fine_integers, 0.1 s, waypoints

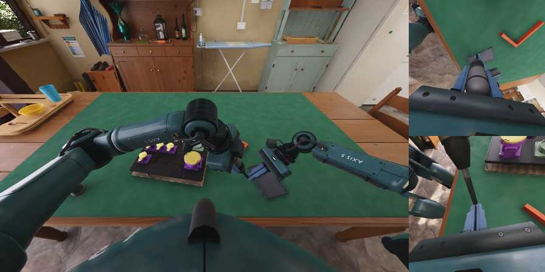R 371 -175 76, -20 70 -69, 96 27 0, 2. L 346 -94 202, 14 -48 -87, 90 -30 31, 35. Base. Head 0 44. Camera 112 0 538, 72 0 -70, 0 -100 0
37065,-17456,7587,-14661,-19239,-6273,189,34611,-9443,20150,21897,14627,-2194,3526,0,0,0,6,7690

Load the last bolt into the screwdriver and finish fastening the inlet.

37050,-17435,7588,-14645,-19216,-6293,1589,34599,-9453,20149,21920,14641,-2179,2545,0,-26,1,22,7599
